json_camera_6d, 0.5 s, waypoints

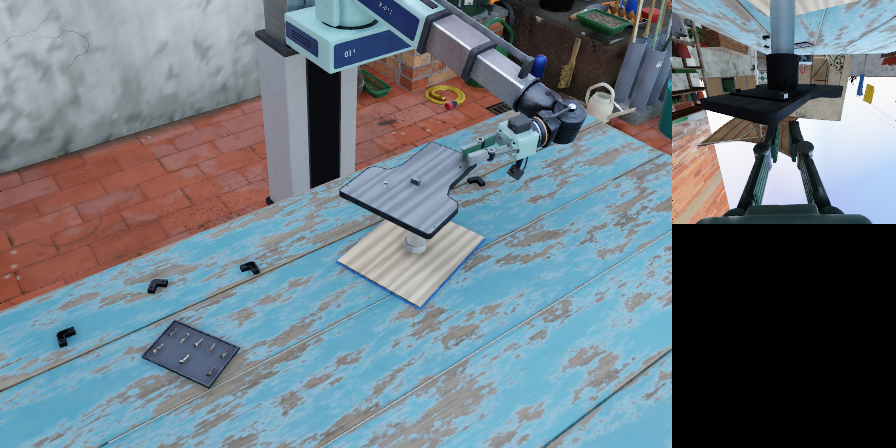R 270 -139 1182, -91 33 -24, 40 63 -67, 13. Base. Camera 878, 0 -76 -65
{"arm": {"position": [0.270, -0.139, 1.182], "rotation": [0.067, 0.708, 0.703, 0.400, 0.627, -0.669], "gripper": 0.013}, "base": [0.000, 0.000, 0.000]}

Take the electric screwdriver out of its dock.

{"arm": {"position": [0.317, -0.203, 1.223], "rotation": [0.295, 0.619, 0.728, 0.480, 0.563, -0.673], "gripper": 0.013}, "base": [0.000, 0.000, 0.000]}
